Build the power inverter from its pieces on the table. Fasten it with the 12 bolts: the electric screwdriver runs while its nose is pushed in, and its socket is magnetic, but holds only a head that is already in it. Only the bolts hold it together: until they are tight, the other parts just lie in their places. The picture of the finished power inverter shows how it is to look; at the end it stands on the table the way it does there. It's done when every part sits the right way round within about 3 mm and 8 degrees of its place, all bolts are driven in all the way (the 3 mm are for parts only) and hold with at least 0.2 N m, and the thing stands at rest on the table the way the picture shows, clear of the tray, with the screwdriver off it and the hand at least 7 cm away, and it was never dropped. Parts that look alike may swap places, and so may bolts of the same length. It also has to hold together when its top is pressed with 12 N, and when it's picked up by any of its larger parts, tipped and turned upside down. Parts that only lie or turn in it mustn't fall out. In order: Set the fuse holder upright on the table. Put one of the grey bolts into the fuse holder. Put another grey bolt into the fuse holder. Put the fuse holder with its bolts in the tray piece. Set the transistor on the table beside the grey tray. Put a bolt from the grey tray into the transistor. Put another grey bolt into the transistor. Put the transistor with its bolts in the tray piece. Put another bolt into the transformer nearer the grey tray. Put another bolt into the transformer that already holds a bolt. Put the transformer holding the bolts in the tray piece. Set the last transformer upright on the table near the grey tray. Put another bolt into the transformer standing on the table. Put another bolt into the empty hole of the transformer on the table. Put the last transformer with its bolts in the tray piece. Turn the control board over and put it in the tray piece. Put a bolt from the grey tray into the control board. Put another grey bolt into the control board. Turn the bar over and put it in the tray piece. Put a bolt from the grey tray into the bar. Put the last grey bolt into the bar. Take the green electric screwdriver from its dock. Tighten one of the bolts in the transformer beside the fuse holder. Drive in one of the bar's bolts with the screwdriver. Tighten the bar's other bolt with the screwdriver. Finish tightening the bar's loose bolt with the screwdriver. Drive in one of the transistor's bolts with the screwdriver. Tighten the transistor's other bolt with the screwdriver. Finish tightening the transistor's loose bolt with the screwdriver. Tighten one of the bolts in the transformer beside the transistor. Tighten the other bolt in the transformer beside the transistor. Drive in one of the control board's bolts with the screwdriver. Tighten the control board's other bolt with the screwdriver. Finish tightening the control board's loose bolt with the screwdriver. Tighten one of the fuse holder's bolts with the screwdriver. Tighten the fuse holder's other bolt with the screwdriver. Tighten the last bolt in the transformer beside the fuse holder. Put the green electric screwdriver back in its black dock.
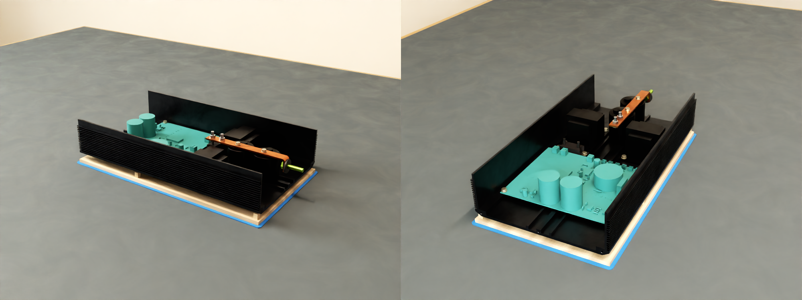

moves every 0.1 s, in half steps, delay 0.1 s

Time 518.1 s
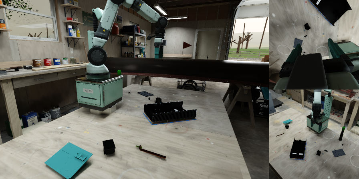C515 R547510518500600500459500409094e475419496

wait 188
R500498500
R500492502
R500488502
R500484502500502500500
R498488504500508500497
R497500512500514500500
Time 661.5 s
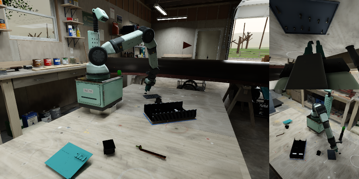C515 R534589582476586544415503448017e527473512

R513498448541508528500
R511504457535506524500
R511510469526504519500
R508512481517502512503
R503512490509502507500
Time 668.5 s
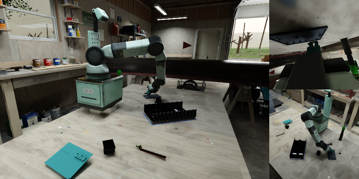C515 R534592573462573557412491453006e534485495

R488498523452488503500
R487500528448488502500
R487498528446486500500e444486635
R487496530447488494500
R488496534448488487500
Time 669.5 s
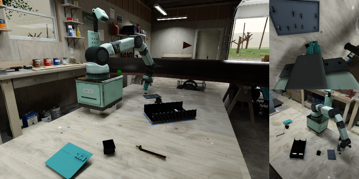C515 R529589592484596476413475458006e499481557

R499496544487492455500
R502500534492494463500
R501506526497496472500
R500508516498496482500
R499508508499498490500
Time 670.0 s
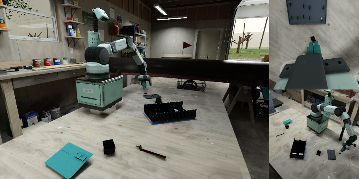C515 R529589601515594469411499454006e483483568

R498506502
hold
hold
R500500500
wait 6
R500502500
R500512500
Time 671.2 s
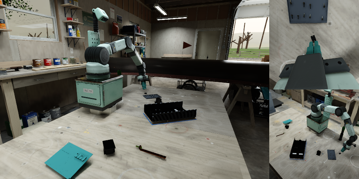C515 R528590601516594469411500454006e482483569

R498522502
R498532502
R498534502
R500526502
R500516500
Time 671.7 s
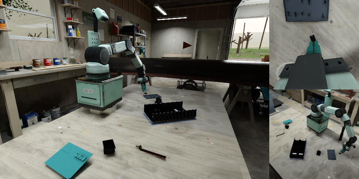C515 R528597602516594469411500454006e482490570

R500506500
hold
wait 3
R500502500
R500504500
hold
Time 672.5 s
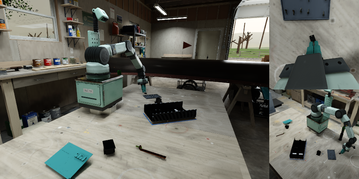C515 R528599602516594469411500454006e483490570

R500502500
R502504500
hold
hold
R500502500
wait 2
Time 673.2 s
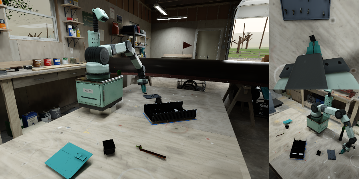C515 R528599602516594469411500454006e483491570

hold
R498502500
hold
R498502498
R500502498
hold
R502502498
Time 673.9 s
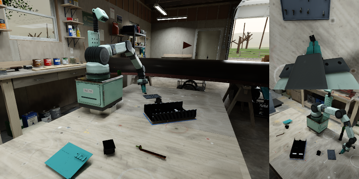C515 R528599602516594469411500454006e482490570

R502502500
hold
R500500504
hold
R498502502
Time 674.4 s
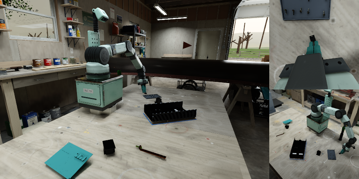C515 R528599602516594469411500454006e483491570

R498502500
R500502498
hold
hold
hold
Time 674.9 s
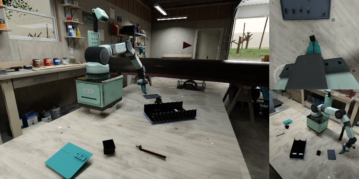C515 R528599602516594469411500454006e483491570

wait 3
Re479506510
hold
hold
R500502498500500500514
R500502498500500500505
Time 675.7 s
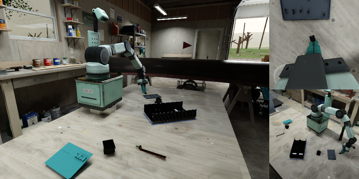C515 R528599602516594469411500454006e480491571

hold
hold
hold
hold
R500498502
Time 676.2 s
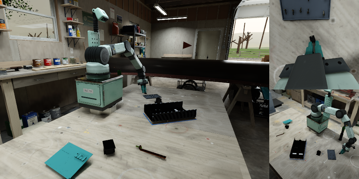C515 R528599602516594469411500454011e480491571

R500494502
R498484504
R498468504500500500505
R498462504
R500468500
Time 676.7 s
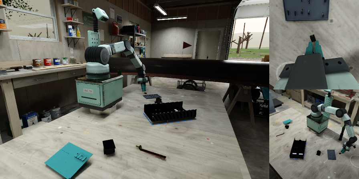C515 R528593602516594469411500454016e479487571

R500480498
R500490500
hold
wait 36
R502498498
R503494494496502500503
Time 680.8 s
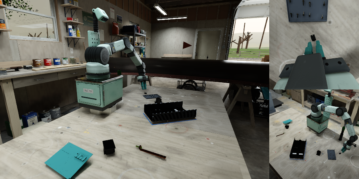C515 R528591602516594469411500454016e479485570

R508492485490508499500
R511492473485512496497
R520492458477516494500
R526492447469520493493
R531494436463524490500
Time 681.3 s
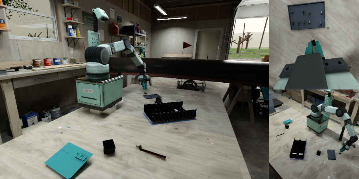C515 R531589595515588454407497464012e481491571

R531496436462524486500
R530502440464522488500
R526508447469518489500
R520514460477512490500
R511516475485506494503
